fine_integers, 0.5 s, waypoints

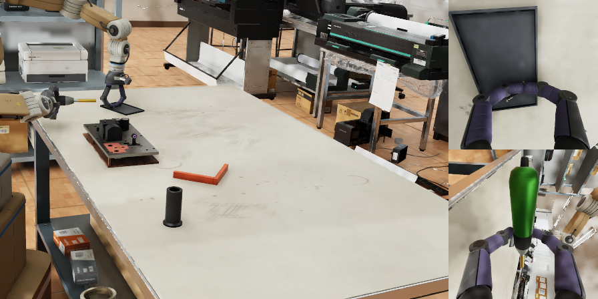R 288 117 851, 2 99 -16, -3 16 99, 27, tips 0 -23 146, 0 21 145. L 436 386 761, -6 -7 -100, -65 -76 9, 0, tips 0 8 130, 0 -6 130. Base. Camera 833 -2004 1457, 2 94 -33, 100 1 8
28822,11652,85139,-198,23628,20132,2687,0,-2266,14568,0,2081,14495,43552,38605,76103,28669,-10626,-526,0,0,771,12975,0,-632,12972,0,0,0

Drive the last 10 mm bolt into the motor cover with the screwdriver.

28879,11743,85170,-196,23628,20133,1210,0,584,13220,0,-1630,12539,43556,38602,75965,28628,-10638,-465,0,0,369,12731,0,-35,12699,-9,30,-1
